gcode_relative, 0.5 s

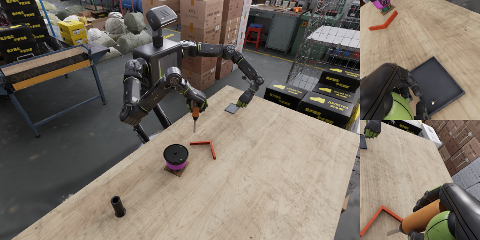R 486 -195 307, -1 2 -100, 64 77 1, 28, tips 15 24 124, 24 67 125, 6 67 125, -10 43 56, -21 41 51. L 467 363 20, -21 0 -98, 3 100 0, 2, tips 17 -35 106, 18 -60 108, 6 -44 74, -10 -40 66, -21 -39 59. Base. Camera 950 -818 884, -52 57 -64, 74 67 -1

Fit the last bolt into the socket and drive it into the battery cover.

T1 G91 G1 X0.1 Y-0.4 Z-0.1 A0.0 B0.0 C0.0 S13.1
T2 G91 G1 X-11.6 Y4.1 Z-6.0 A2.6 B0.3 C8.0 S2.2
